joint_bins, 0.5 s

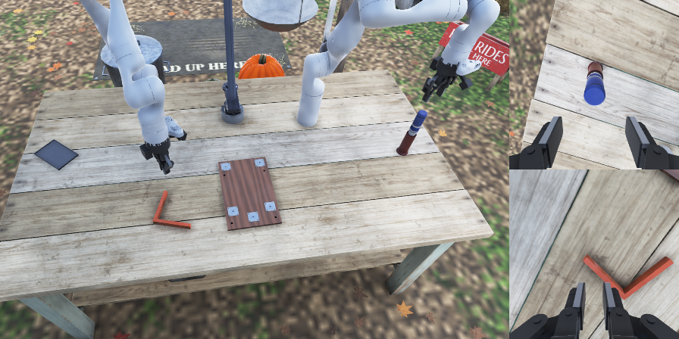R joints -17 19 -33 116 14 49 96, 400 -272 932, 1 0 -100, 87 50 1, 18. L joints -7 33 81 88 -32 86 -111, 298 688 1070, -1 1 -100, 34 -94 -2, 62. Camera 1171 -114 1844, -61 12 -78, 15 99 3

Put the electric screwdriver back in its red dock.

128 128 128 128 128 128 128 53 128 126 129 124 130 132 127 186
